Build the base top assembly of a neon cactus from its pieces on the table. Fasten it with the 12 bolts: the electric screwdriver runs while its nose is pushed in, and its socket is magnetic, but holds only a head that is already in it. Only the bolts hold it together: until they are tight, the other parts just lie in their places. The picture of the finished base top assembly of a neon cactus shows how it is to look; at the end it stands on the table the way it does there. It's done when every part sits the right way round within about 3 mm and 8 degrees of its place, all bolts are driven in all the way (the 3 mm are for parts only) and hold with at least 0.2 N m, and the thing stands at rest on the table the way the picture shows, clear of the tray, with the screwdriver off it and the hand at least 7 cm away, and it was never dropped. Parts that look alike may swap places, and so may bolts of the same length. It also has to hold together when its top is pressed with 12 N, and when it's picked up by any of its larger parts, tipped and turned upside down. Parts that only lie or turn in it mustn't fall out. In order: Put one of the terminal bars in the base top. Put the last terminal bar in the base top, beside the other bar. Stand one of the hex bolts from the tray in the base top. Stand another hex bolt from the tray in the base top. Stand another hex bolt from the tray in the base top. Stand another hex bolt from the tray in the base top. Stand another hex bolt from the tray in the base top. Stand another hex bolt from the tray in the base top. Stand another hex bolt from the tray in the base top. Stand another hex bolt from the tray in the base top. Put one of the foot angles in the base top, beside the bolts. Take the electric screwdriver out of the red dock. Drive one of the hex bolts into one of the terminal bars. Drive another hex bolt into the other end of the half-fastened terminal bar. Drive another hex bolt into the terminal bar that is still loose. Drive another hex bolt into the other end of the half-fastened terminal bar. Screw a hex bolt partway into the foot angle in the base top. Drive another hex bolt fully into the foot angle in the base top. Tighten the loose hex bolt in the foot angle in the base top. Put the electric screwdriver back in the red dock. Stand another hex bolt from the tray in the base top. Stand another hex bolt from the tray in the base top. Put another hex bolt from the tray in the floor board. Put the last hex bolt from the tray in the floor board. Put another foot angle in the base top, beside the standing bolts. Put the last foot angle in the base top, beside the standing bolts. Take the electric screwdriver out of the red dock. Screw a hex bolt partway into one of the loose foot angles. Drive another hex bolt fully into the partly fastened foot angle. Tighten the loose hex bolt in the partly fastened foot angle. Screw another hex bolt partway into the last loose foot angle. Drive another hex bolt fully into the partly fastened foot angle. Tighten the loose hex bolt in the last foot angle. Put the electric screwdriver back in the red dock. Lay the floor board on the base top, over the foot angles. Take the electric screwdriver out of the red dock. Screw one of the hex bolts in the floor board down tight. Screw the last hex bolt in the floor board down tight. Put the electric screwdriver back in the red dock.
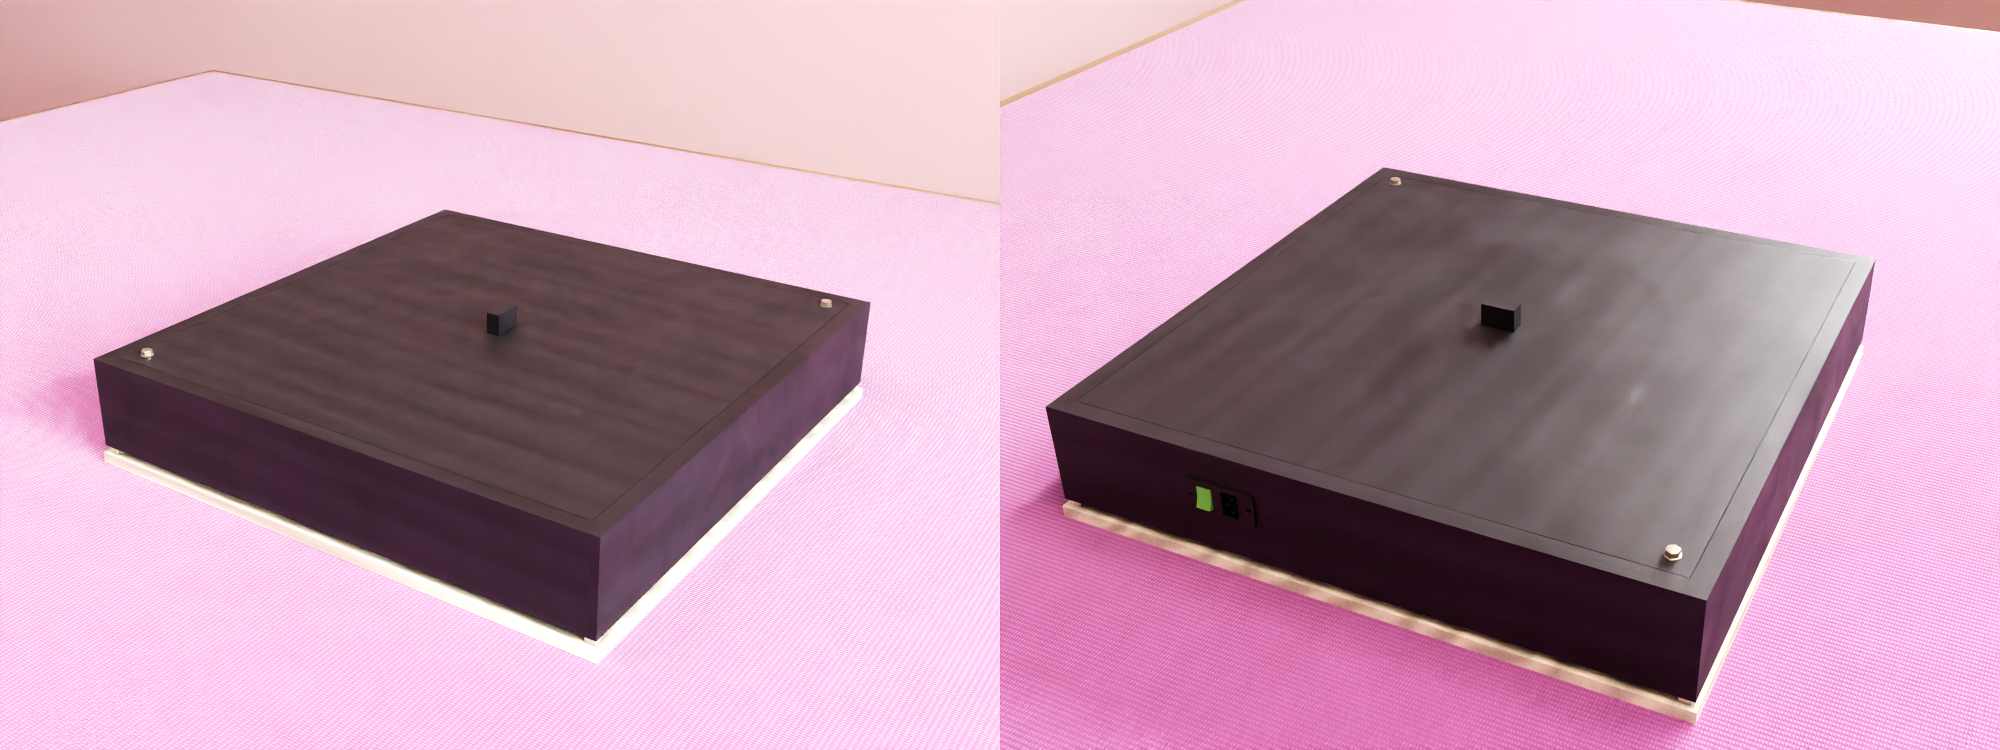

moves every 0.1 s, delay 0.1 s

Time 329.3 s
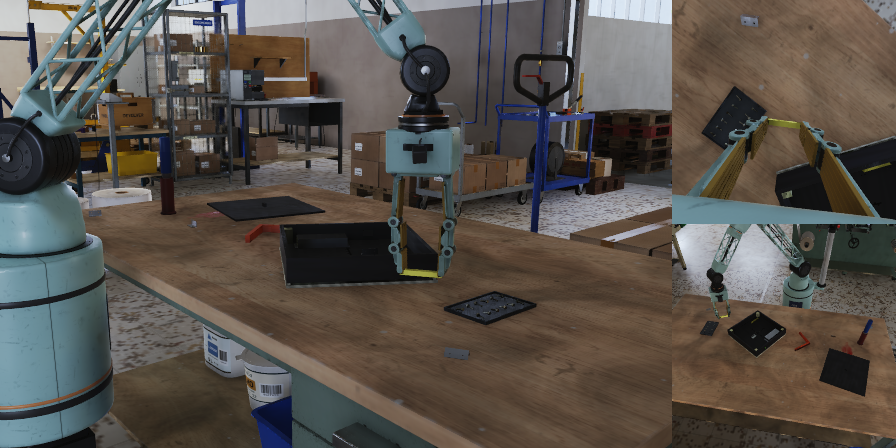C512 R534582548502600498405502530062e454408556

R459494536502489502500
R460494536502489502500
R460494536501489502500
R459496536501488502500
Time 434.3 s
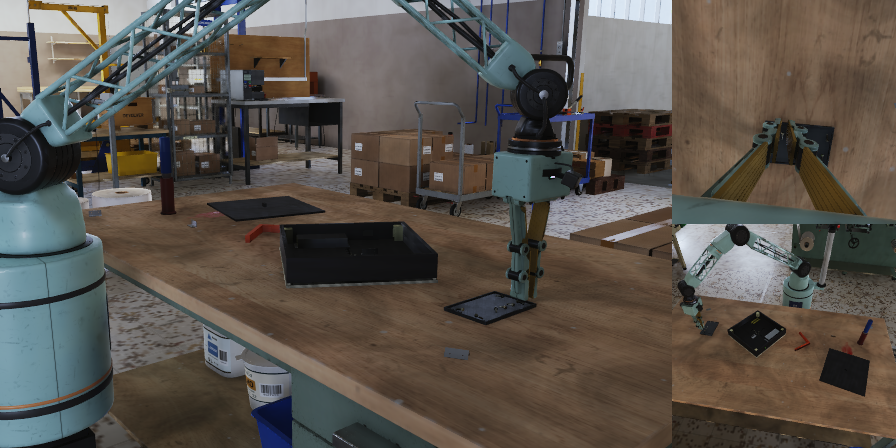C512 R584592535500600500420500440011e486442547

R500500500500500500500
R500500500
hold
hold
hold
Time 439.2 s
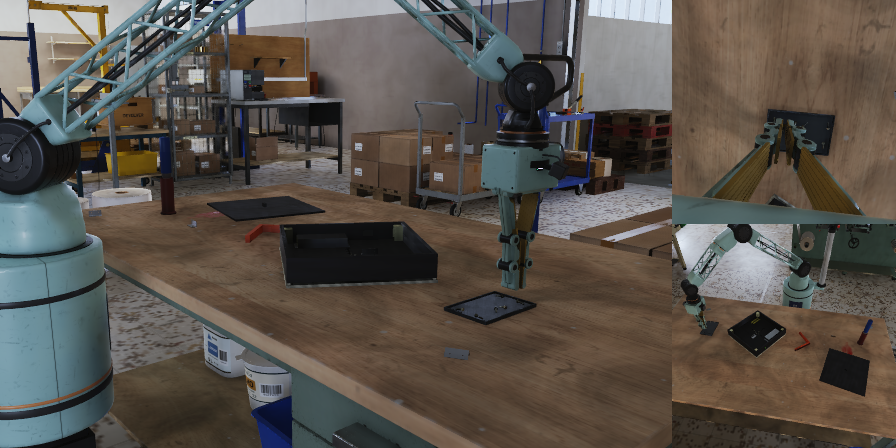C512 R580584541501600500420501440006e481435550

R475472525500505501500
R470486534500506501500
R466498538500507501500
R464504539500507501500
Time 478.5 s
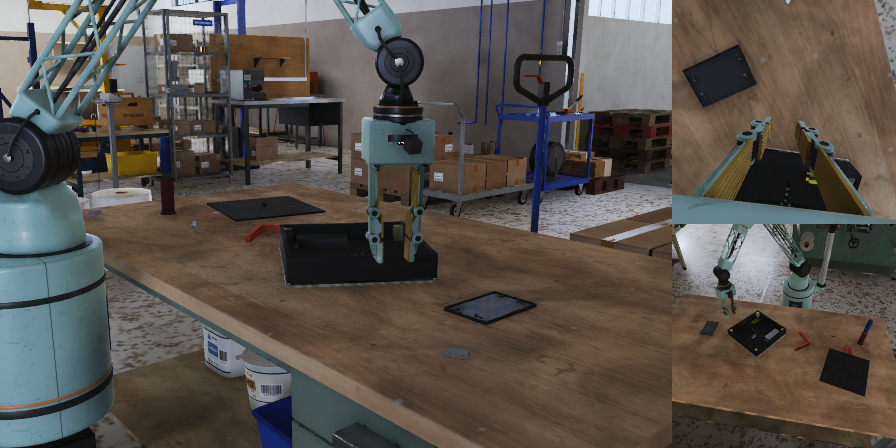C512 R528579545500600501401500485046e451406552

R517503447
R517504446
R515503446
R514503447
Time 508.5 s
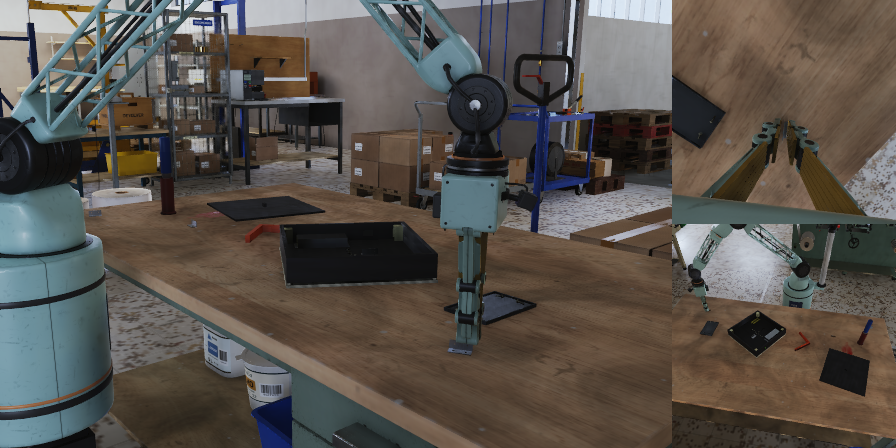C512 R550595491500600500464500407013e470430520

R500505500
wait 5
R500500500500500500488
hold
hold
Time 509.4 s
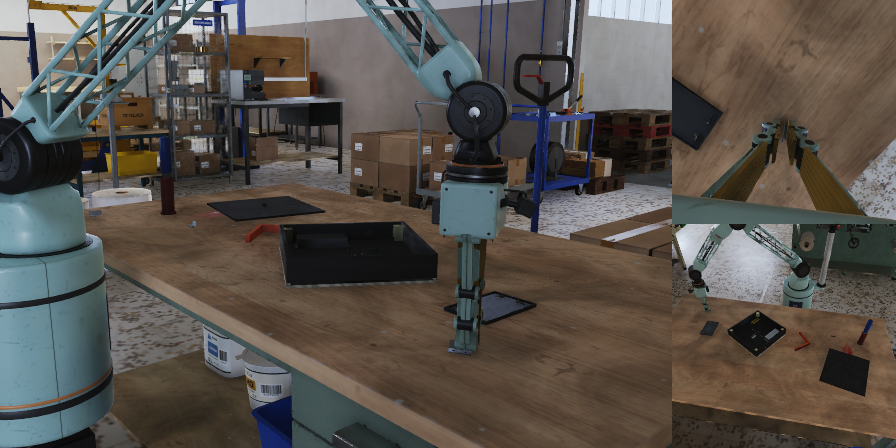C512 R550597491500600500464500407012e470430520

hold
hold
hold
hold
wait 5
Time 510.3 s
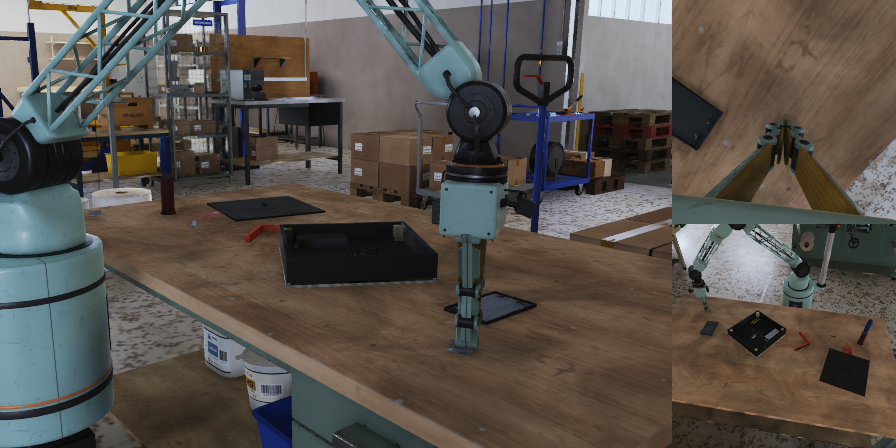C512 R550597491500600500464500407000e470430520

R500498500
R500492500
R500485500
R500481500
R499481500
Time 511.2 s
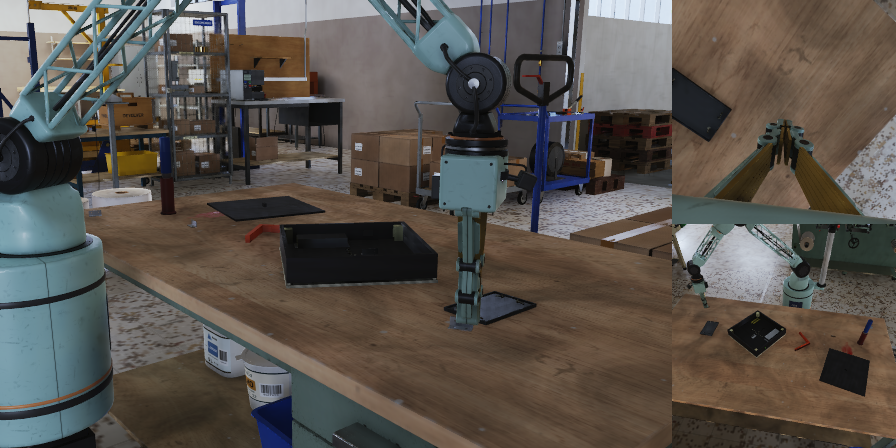C512 R550587491500600500464500407000e466425522

hold
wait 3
B500499500
B500490500
B501475500
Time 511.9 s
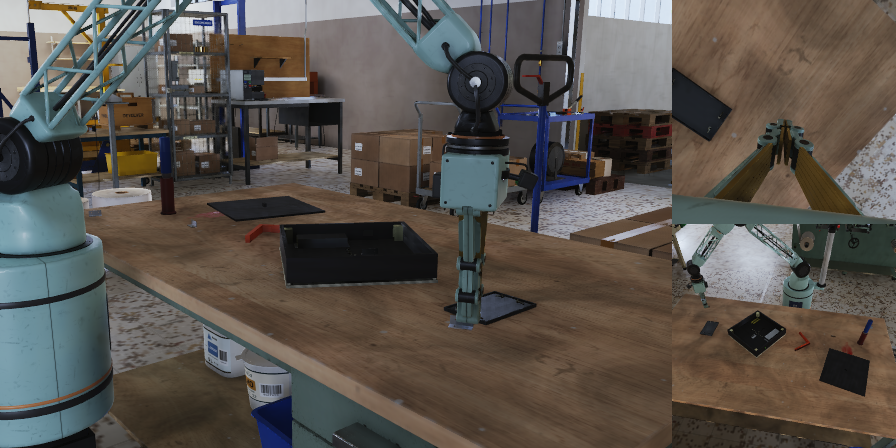C512 R550587490500600500464500407000e467425521

B501462500
B500458500
B500464500
B500478501
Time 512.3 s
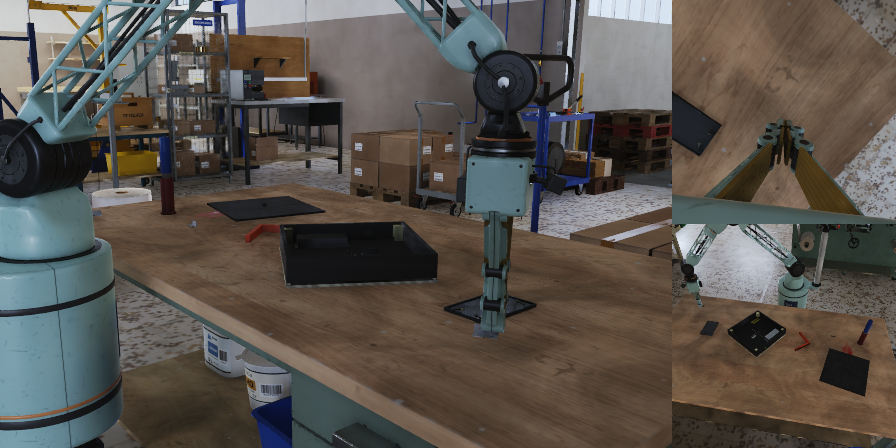C512 R560587478500600500464500407000e477425508

hold
hold
hold
hold
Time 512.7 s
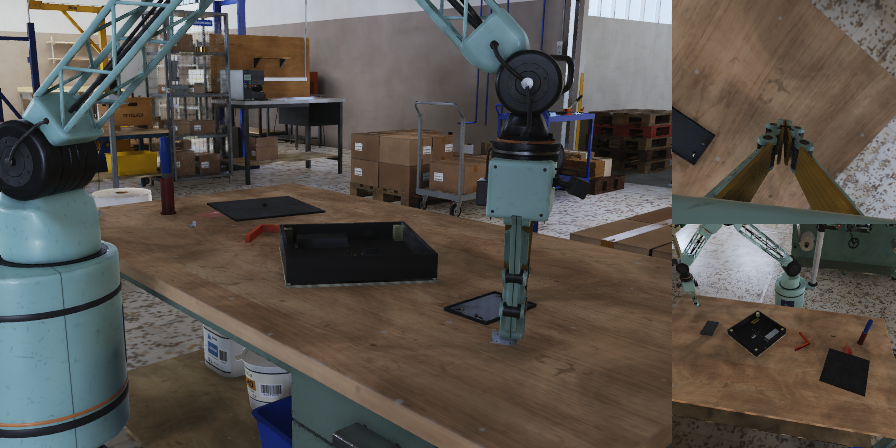C512 R562587476500600500464500407000e478425507

hold
hold
hold
hold
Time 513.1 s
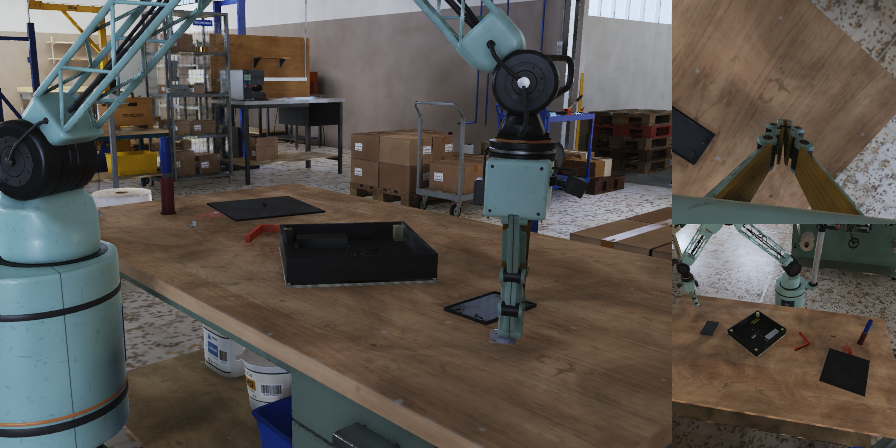C512 R562587476500600500464500407000e478425507

hold
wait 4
R498495503500498500500
R496488508500494500500
R493486515500489500500
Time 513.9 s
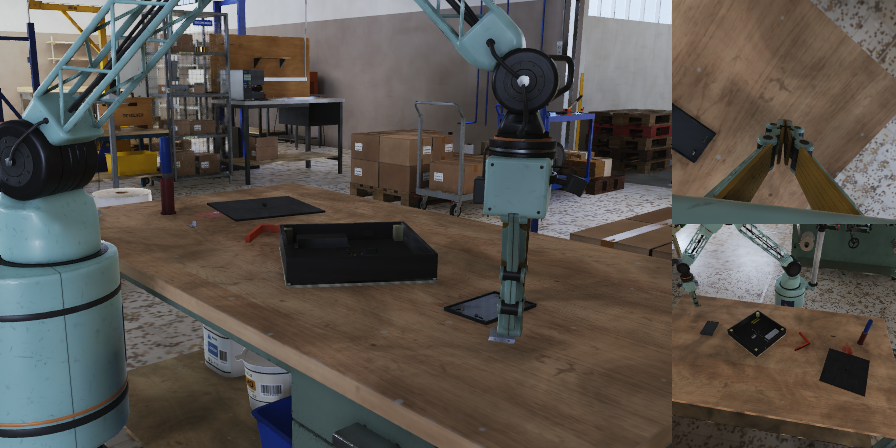C512 R562584478500600500468500405000e477423508

R490491520500485501500
R489495523500483501500
R487497524501482501500
R488499523501481501500
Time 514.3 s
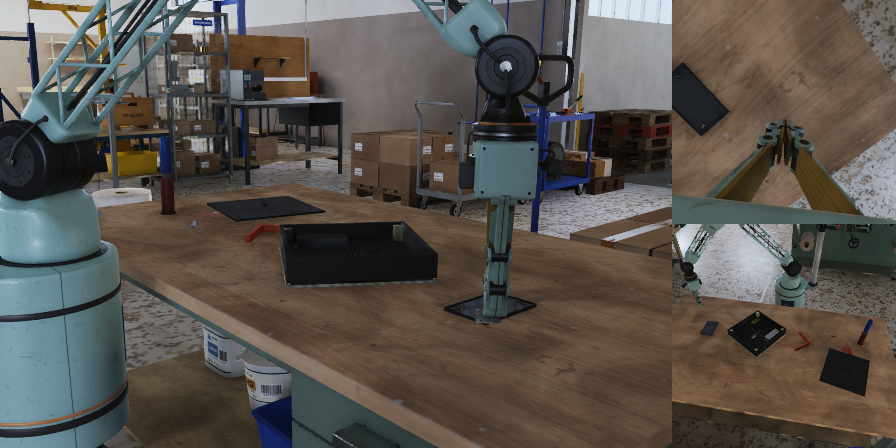C512 R557582487500600499492499400000e473418514

R488499522501482501500
R488499523501482501500
R488499524501482500500
R489499524500482500500
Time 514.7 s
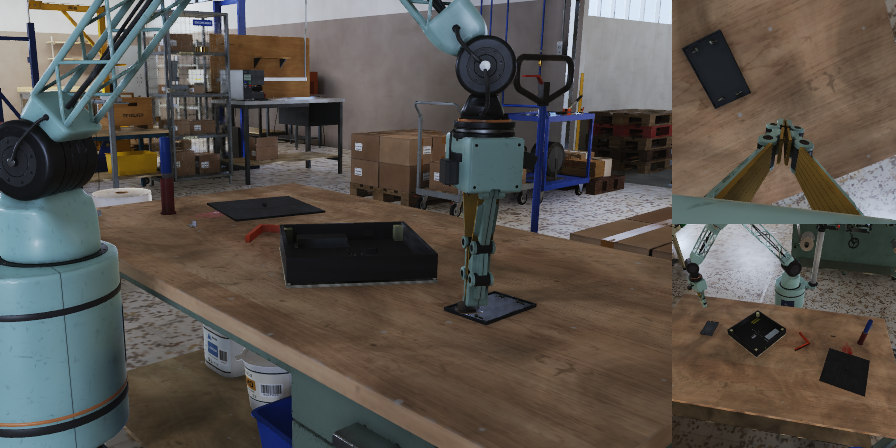C512 R552581497500600499521499402000e470414520

R489499524500482501500
R489499524501482501500
R488498523501482501500
R488498523501482501500
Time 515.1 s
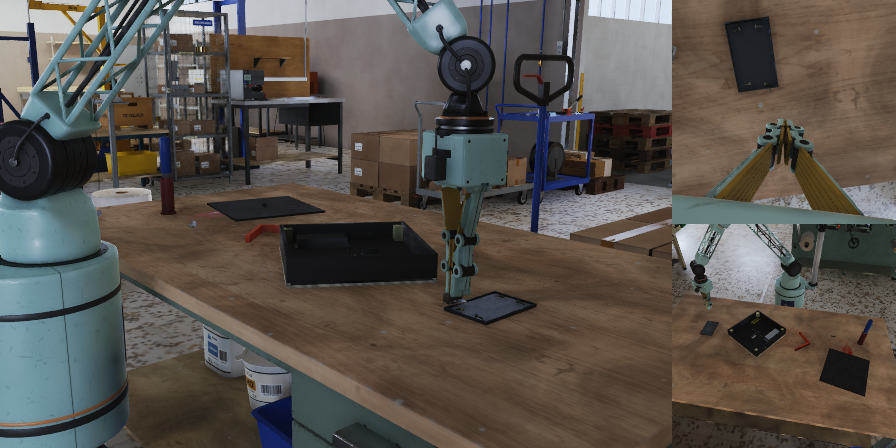C512 R547581507500600499547499412000e467410526

R488500524501482501500
R488500524501482501500
R487499524501482501500
R487499524501482501500
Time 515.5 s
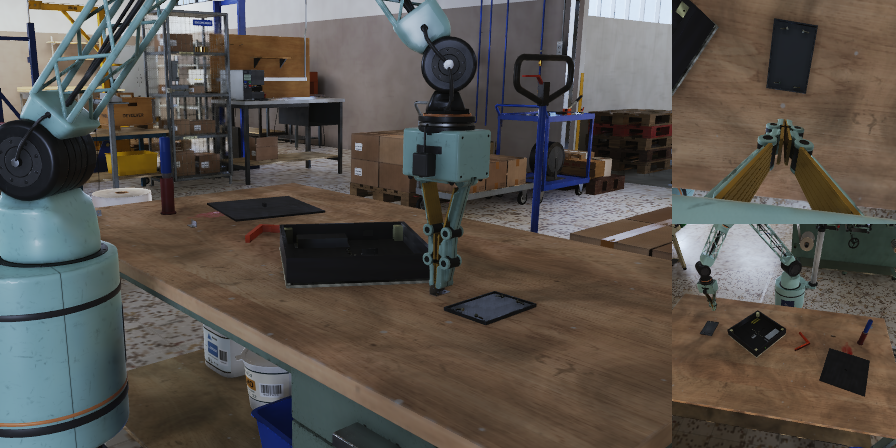C512 R542580518500600499569499428000e464407532

R487500524501482500500
R488500524501482500500
R488498524501482501500
R488498524501482501500
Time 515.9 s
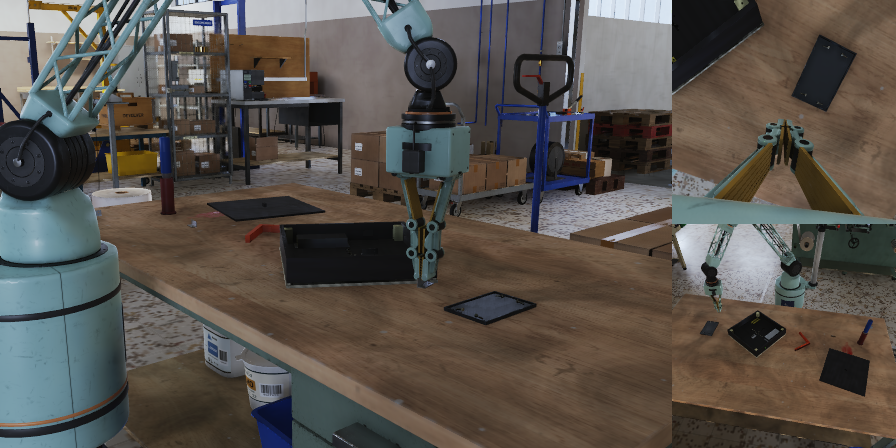C512 R536580529500600499586499449000e461404537

R488498524501482501500
R488499523501482501500
R488499523501482501500
R489499523501482500500
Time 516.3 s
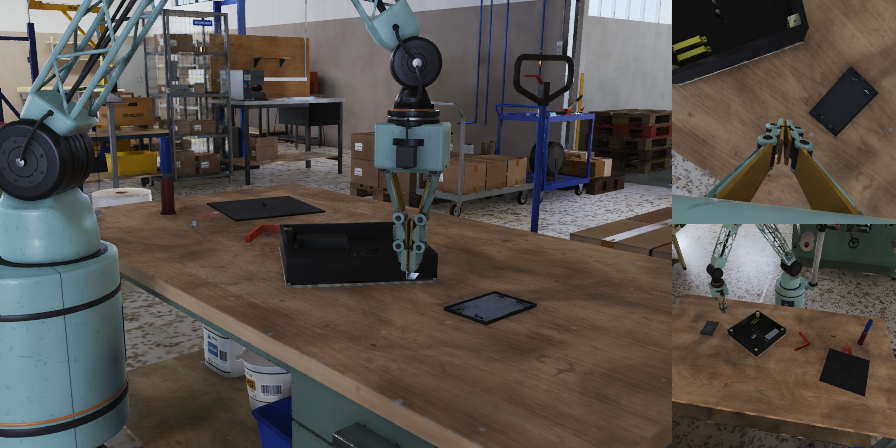C512 R531580539500600499597500475000e458402543

R489499523501482500500
R488499523501482501500
R488500523501483501500
R488500523501483501500
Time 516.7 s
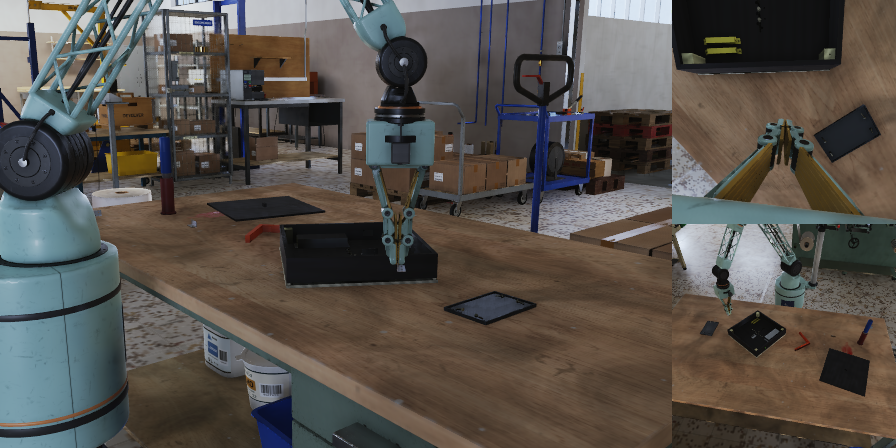C512 R526579549500600499600500502000e455400549

R489500523501482501500
R489500523501482501500
R489500523501482500500
R488499524501482500500
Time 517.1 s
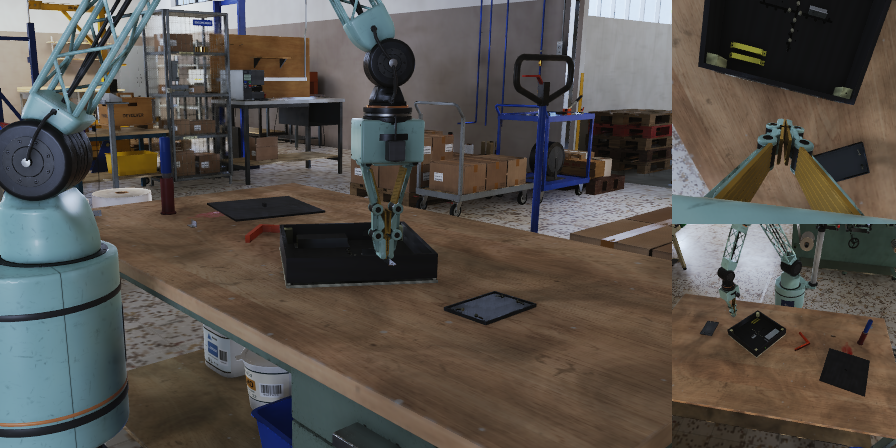C512 R521579559500600499596501529000e453398554

R488499524501482500500
R488499524501482501500
R488498524501482501500
R488498524501482501500
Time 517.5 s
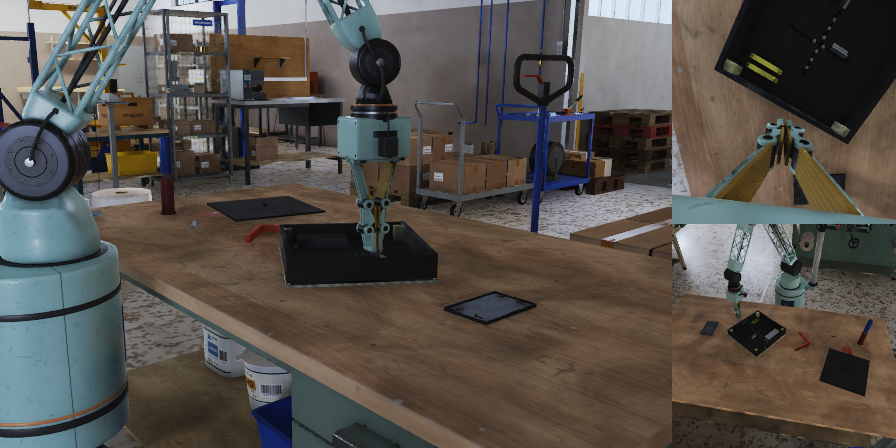C512 R516579569500600499584501554000e450397560

R487499523501482501500
R488500523501482501500
R488500524501482501500
R489500524501482501500
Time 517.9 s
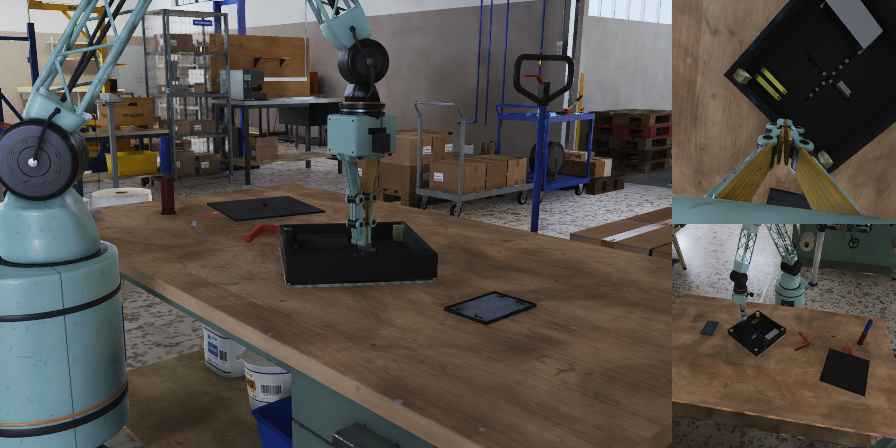C512 R510578580500600499566501575000e447396566

R489499523501482500500
R489499523501482500500
R489500523501482501500
R488500524501482501500
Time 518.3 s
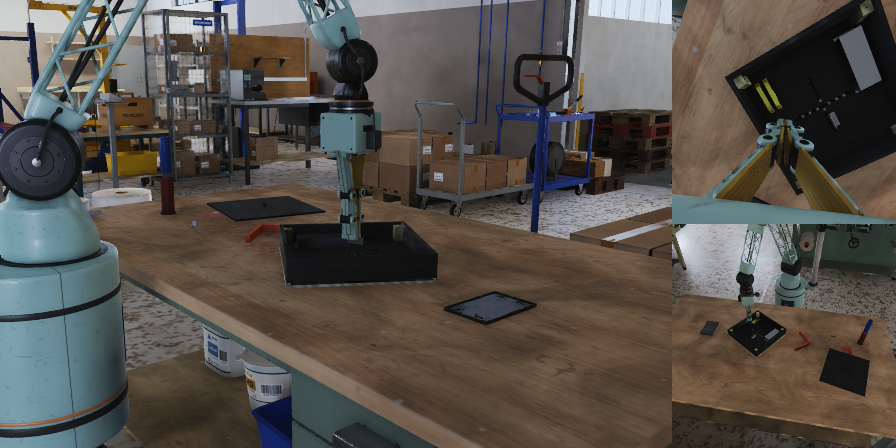C512 R506578590500600498542502591000e444395572

R487499523502482501500
R487499524502482500500
R489500524501482501500
R489502524501482501500
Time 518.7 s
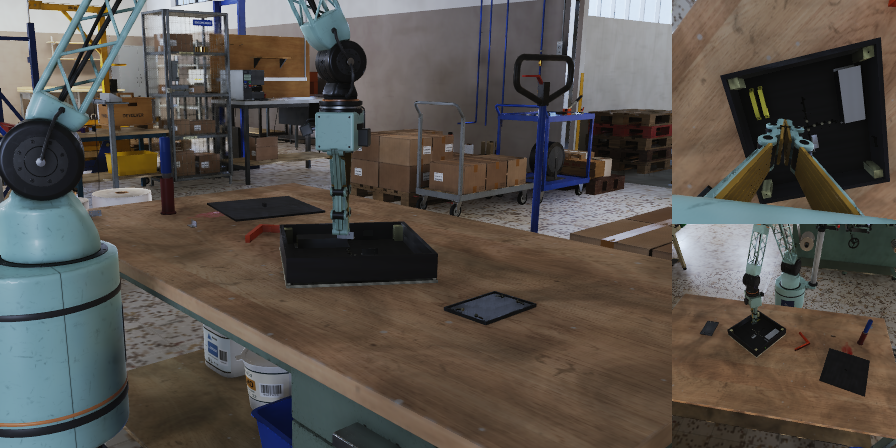C512 R500578600500600498516501599000e441394577

R488504523501482501500
R489510521501484500500
R490517518501486500500
R493521512501491501500
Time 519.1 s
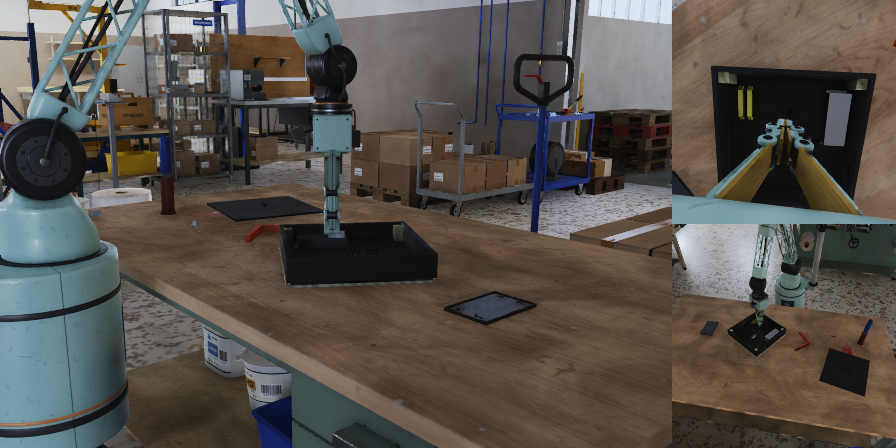C512 R496582609500600498491502600000e441396584

R497518505501496501500
R500511501
hold
R500500500
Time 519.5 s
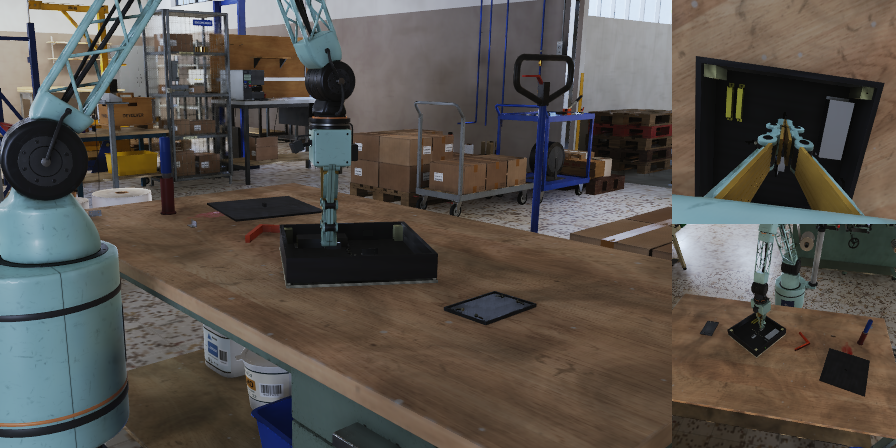C512 R495588611499600499487501599000e445399587

hold
hold
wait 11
R500501500
R499507500
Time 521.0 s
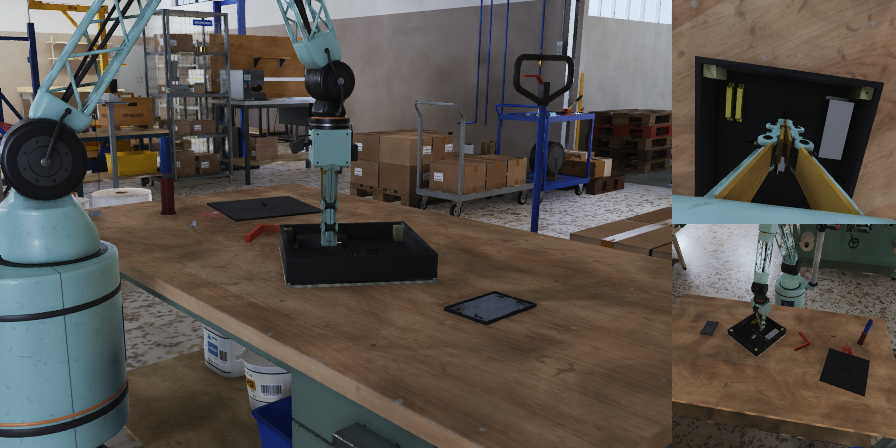C512 R495588611499600499488501599000e445399587

R500512501
R501511501
R500506500
hold
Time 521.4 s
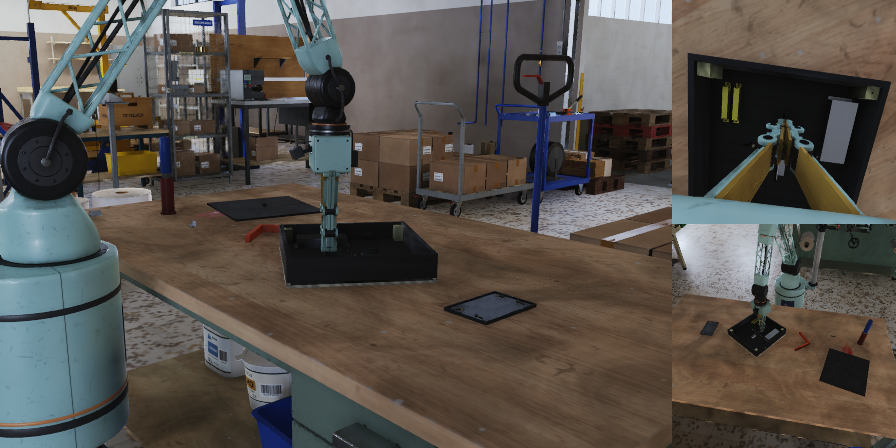C512 R495592611499600499488501599000e449401588

hold
hold
hold
hold
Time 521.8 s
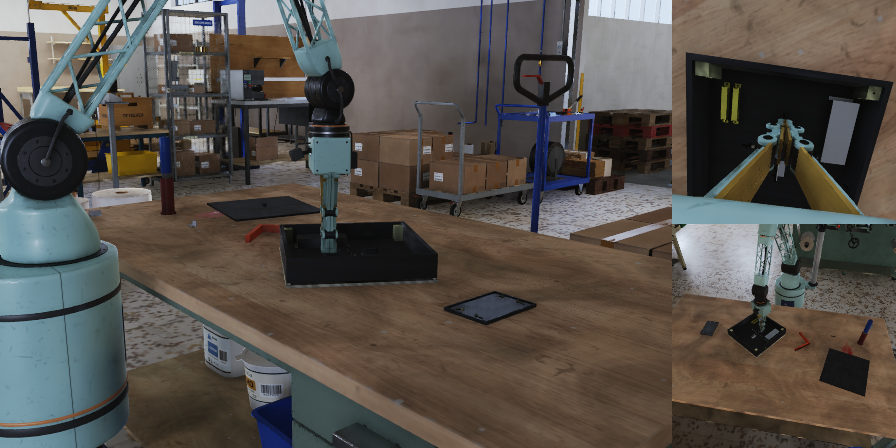C512 R495592611499600499488501599000e448401588

hold
hold
R500501500
R500502500
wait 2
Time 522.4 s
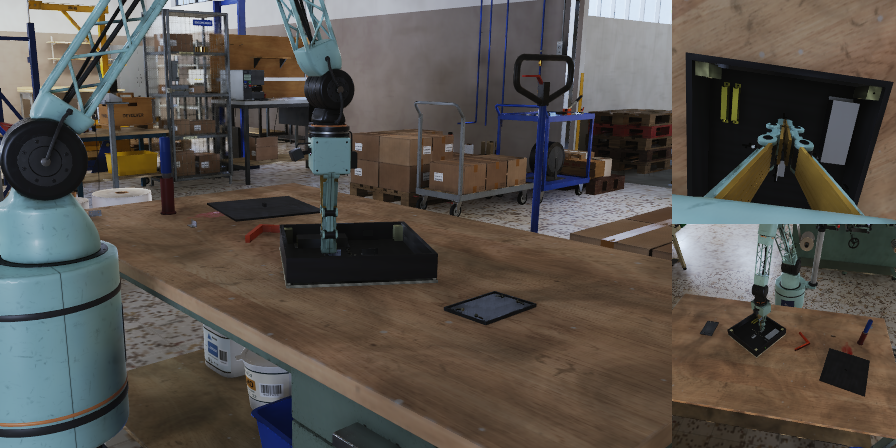C512 R495592611500600499488501599000e448401588

hold
hold
hold
hold
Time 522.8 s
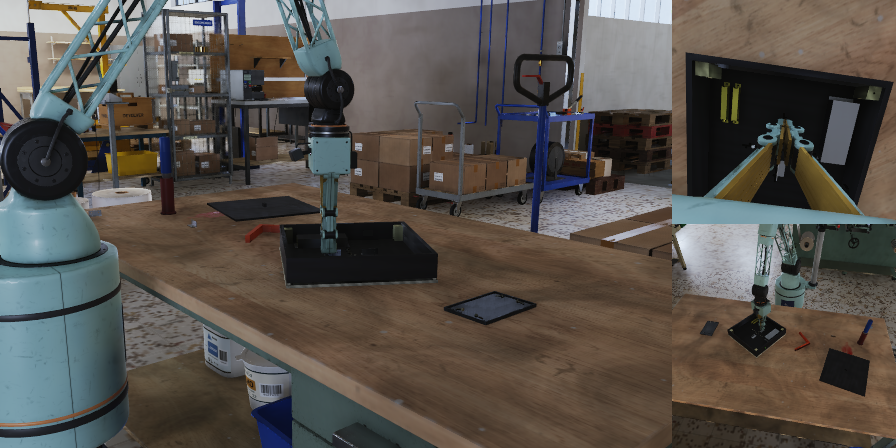C512 R495592611500600499488501599000e448401588

hold
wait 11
R500502500500500500514
R500502500500500500503
hold
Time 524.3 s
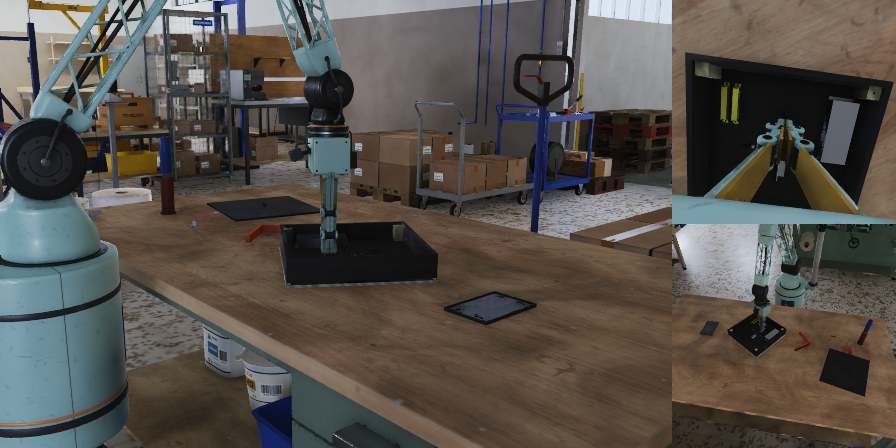C512 R495592611500600499488501599020e449402588

hold
hold
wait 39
R500496500
R500486500
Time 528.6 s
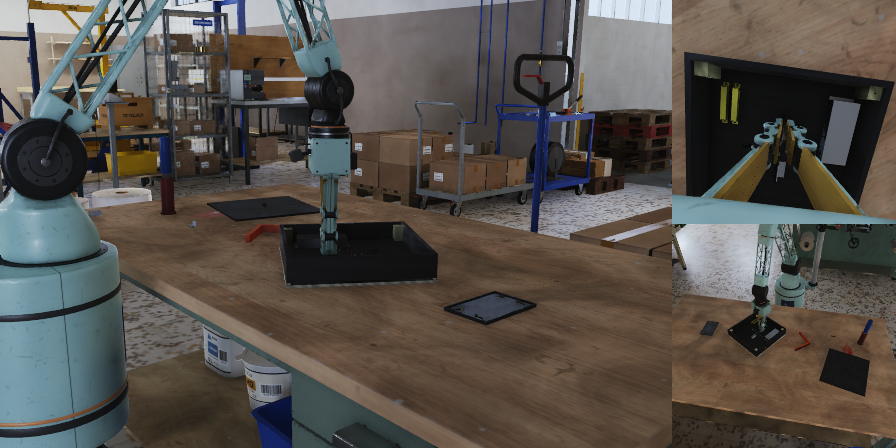C512 R495592611500600499488501599008e448401588

R500476500
R501471499
R501473500
R501480500
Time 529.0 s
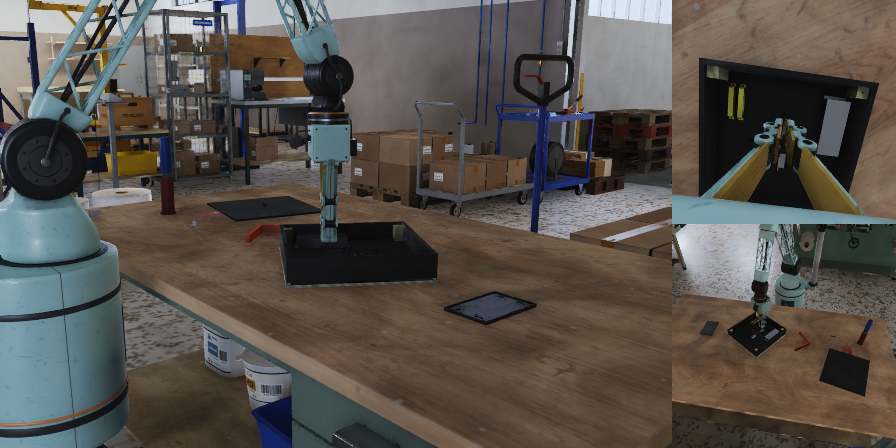C512 R495582611500600499488501599008e440395584

R500489500
R500496500
hold
hold
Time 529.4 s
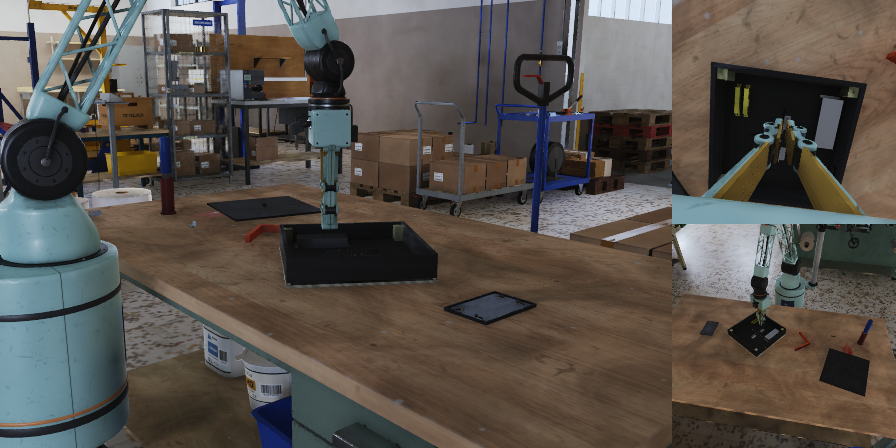C512 R495577611500600499488501599008e437394583

hold
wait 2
B500500501
B500500507
B500500518
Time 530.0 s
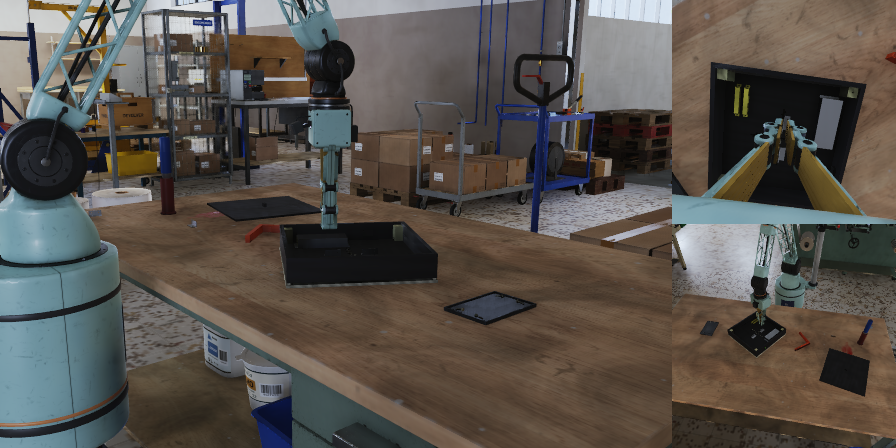C512 R495578612500600499487501599008e437394583

B500500531
B500500542
B500500552
B500500561
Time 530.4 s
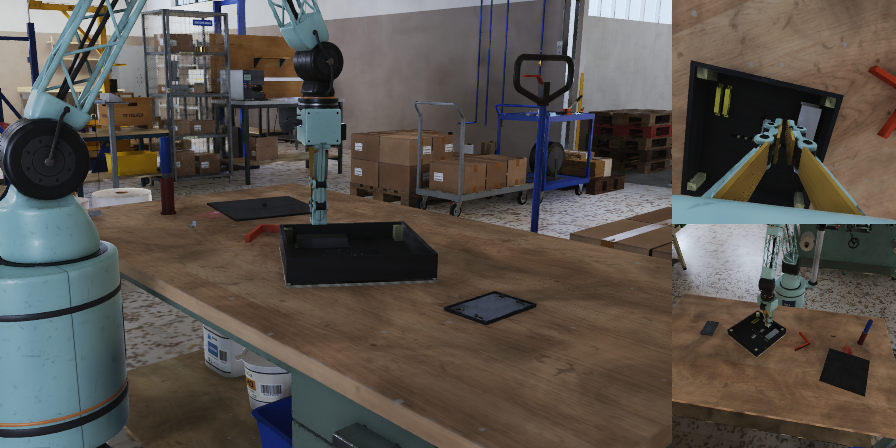C512 R485578627500600499475501597008e432394592

B500500568
B500500573
B500500576
B501500577
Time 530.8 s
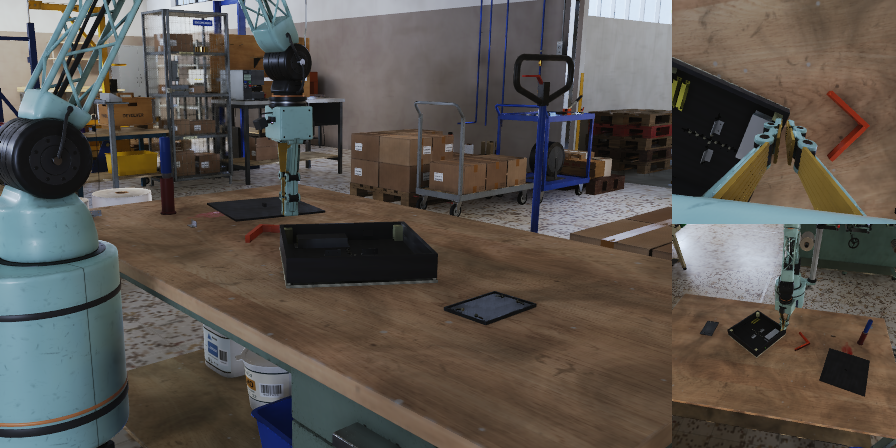C512 R465578652501600498455502589008e420394607

B501501577
B500501574
B500500569
B500500562
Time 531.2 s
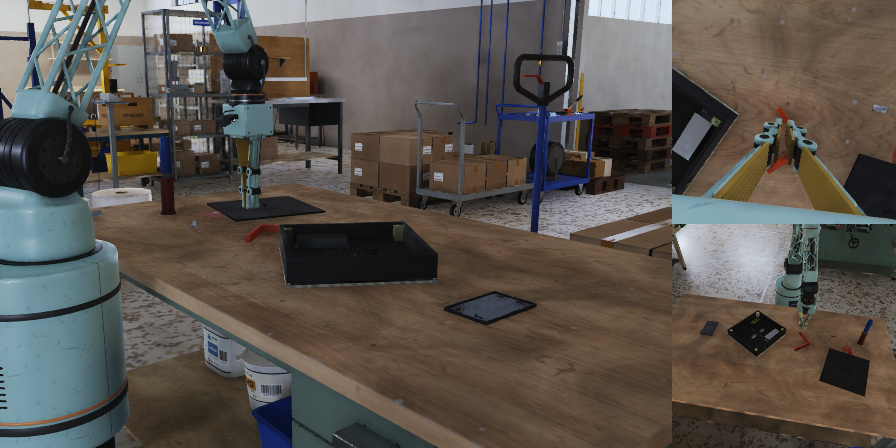C512 R438578672501600498436502577008e404394619

B500500554
B500500545
B500500534
B500500521
